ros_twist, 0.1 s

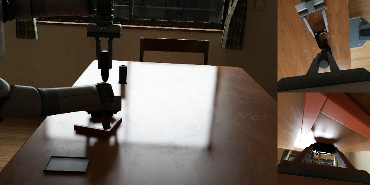R 573 -83 21, -13 84 -53, -99 -15 0, 88. L 566 29 172, 2 2 -100, -100 3 -2, 31. Base. Camera 748 -1251 490, -3 95 -31, 100 5 4

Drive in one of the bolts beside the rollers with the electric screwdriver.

right_twist: {linear: {x: 0.000, y: 0.000, z: 0.000}, angular: {x: 0.00, y: 0.00, z: 0.00}}
right_gripper: {position: 0.048}
left_twist: {linear: {x: 0.000, y: 0.000, z: 0.000}, angular: {x: 0.00, y: 0.00, z: 0.00}}
left_gripper: {position: 0.021}
cmd_vel: {linear: {x: 0.000, y: 0.000}, angular: {z: 0.00}}
